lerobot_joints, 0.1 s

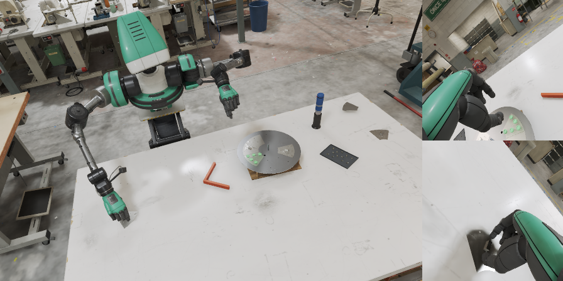R joints -64 143 51 63 121 -30 -11, 716 -260 18, 0 0 -100, 92 39 -1, 17, tips 15 24 124, 15 70 125, 6 43 74, -10 40 66, -21 39 60. L joints 106 92 -71 133 60 -61 50, 523 306 271, 42 1 -91, -91 -1 -42, 18, tips 15 -24 125, 15 -70 126, 6 -43 74, -10 -40 66, -22 -39 60. Torso joints 153. Base. Camera 1568 54 1064, -75 11 -66, 25 96 -13
{"right_j1.pos": -64.1, "right_j2.pos": 142.9, "right_j3.pos": 50.7, "right_j4.pos": 62.7, "right_j5.pos": 121.5, "right_j6.pos": -30.4, "right_j7.pos": -10.5, "right_grip.pos": 18, "right_thumb_x.pos": 14.6, "right_thumb_y.pos": 23.9, "right_thumb_z.pos": 124.3, "right_index_x.pos": 15.3, "right_index_y.pos": 69.5, "right_index_z.pos": 125.2, "right_middle_x.pos": 6.1, "right_middle_y.pos": 43.1, "right_middle_z.pos": 73.7, "right_ring_x.pos": -9.9, "right_ring_y.pos": 40.0, "right_ring_z.pos": 65.9, "right_little_x.pos": -21.4, "right_little_y.pos": 39.1, "right_little_z.pos": 59.6, "left_j1.pos": 106.5, "left_j2.pos": 91.8, "left_j3.pos": -70.8, "left_j4.pos": 133.4, "left_j5.pos": 60.2, "left_j6.pos": -61.4, "left_j7.pos": 50.4, "left_grip.pos": 18, "left_thumb_x.pos": 14.9, "left_thumb_y.pos": -24.1, "left_thumb_z.pos": 124.7, "left_index_x.pos": 14.8, "left_index_y.pos": -70.3, "left_index_z.pos": 125.7, "left_middle_x.pos": 6.1, "left_middle_y.pos": -43.2, "left_middle_z.pos": 74.3, "left_ring_x.pos": -9.8, "left_ring_y.pos": -40.2, "left_ring_z.pos": 66.0, "left_little_x.pos": -21.6, "left_little_y.pos": -39.1, "left_little_z.pos": 59.7, "t1.pos": 153.3, "forward.pos": 0.0, "left.pos": 0.0, "turn_left.pos": 0.0}

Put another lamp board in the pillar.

{"right_j1.pos": -64.7, "right_j2.pos": 143.1, "right_j3.pos": 50.8, "right_j4.pos": 62.4, "right_j5.pos": 121.5, "right_j6.pos": -29.9, "right_j7.pos": -10.7, "right_grip.pos": 18, "right_thumb_x.pos": 14.6, "right_thumb_y.pos": 24.0, "right_thumb_z.pos": 124.3, "right_index_x.pos": 14.9, "right_index_y.pos": 69.4, "right_index_z.pos": 125.0, "right_middle_x.pos": 6.1, "right_middle_y.pos": 43.0, "right_middle_z.pos": 73.8, "right_ring_x.pos": -10.0, "right_ring_y.pos": 40.3, "right_ring_z.pos": 66.3, "right_little_x.pos": -20.8, "right_little_y.pos": 39.1, "right_little_z.pos": 58.9, "left_j1.pos": 106.4, "left_j2.pos": 91.8, "left_j3.pos": -70.8, "left_j4.pos": 133.4, "left_j5.pos": 60.1, "left_j6.pos": -61.4, "left_j7.pos": 50.4, "left_grip.pos": 18, "left_thumb_x.pos": 15.0, "left_thumb_y.pos": -23.9, "left_thumb_z.pos": 124.7, "left_index_x.pos": 14.6, "left_index_y.pos": -70.1, "left_index_z.pos": 125.6, "left_middle_x.pos": 6.0, "left_middle_y.pos": -43.3, "left_middle_z.pos": 74.5, "left_ring_x.pos": -9.8, "left_ring_y.pos": -40.2, "left_ring_z.pos": 66.1, "left_little_x.pos": -21.5, "left_little_y.pos": -39.1, "left_little_z.pos": 58.9, "t1.pos": 153.3, "forward.pos": 0.0, "left.pos": 0.1, "turn_left.pos": 0.0}
